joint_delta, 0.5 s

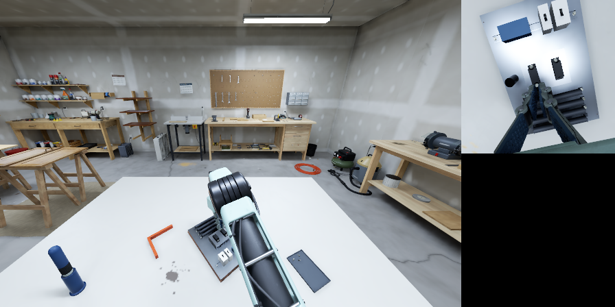R joints -27 57 -17 64 14 64 152, 619 189 70, -5 -4 -100, -63 78 0, 6. Torso joints 306. Base. Camera 13 135 721, 93 0 -37, 0 -100 0

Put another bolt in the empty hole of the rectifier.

R497504498498498500503499 B500500500
